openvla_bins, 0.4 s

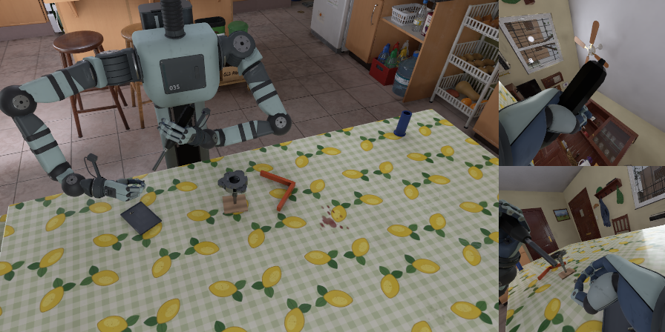R -328 55 1103, 75 -18 64, 64 42 -64, 0, tips 15 34 90, 16 45 91, 6 38 52, -9 36 47. L -251 -130 1036, -81 -39 -45, -27 -42 86, 0, tips 12 -47 98, 18 -44 104, 3 -42 103, -10 -42 102. Base. Camera 882, 1 -74 -68

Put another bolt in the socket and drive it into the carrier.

128 127 128 131 130 124 0 128 128 128 128 128 128 128 128 128 128 128 128 126 132 129 128 128 128 0 128 128 128 128 128 128 128 128 128 128 128 128 128 128 128
